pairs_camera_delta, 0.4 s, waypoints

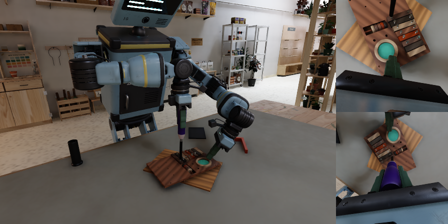R 51 43 734, 4 95 31, 23 29 -93, 34. L 175 185 790, -51 80 32, 12 -31 94, 0. Base. Camera 472, -3 -95 -31

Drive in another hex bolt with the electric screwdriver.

R: position x=+1 y=+0 z=-1 grip=-14 | L: position x=+2 y=+8 z=+5 rotation rx=+0.6 ry=+0.1 rz=-0.6 grip=+1 | base forward=+0 left=+0 turn_left=+0.0
